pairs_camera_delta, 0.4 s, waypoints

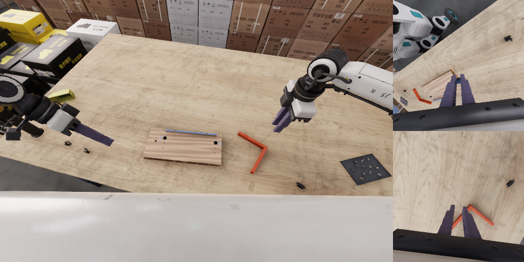R 305 -19 583, 0 52 86, -10 85 -52, 22. L -311 34 536, 46 47 75, -73 -27 62, 12. Base. Camera 596, 0 -52 -85

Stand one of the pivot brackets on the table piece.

R: position x=+0 y=+0 z=+0 rotation rx=-0.1 ry=-0.1 rz=+0.0 | L: position x=+49 y=-9 z=+3 rotation rx=-18.6 ry=-4.4 rz=-26.8 grip=-2
